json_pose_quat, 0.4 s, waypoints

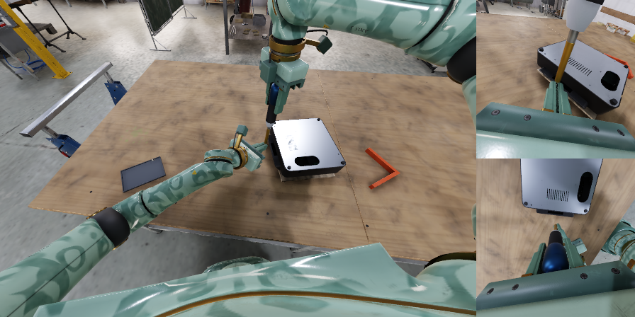R 510 -161 257, 0 -1 -100, -96 -29 1, 35. L 502 -151 85, 51 -76 -41, -83 -56 0, 2. Base. Head -9 56. Camera 167 -11 530, 55 -8 -83, -15 -99 0
{"right": {"position": [0.510, -0.161, 0.257], "rotation": [0.006, 0.804, -0.595, 0.001], "gripper": 0.035}, "left": {"position": [0.502, -0.151, 0.085], "rotation": [0.255, 0.741, -0.395, 0.480], "gripper": 0.002}, "base": [0.000, 0.000, 0.000], "head": [-0.152, 0.975]}

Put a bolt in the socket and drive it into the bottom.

{"right": {"position": [0.509, -0.161, 0.257], "rotation": [0.007, 0.608, -0.794, 0.002], "gripper": 0.000}, "left": {"position": [0.501, -0.151, 0.087], "rotation": [0.256, 0.740, -0.395, 0.480], "gripper": 0.000}}
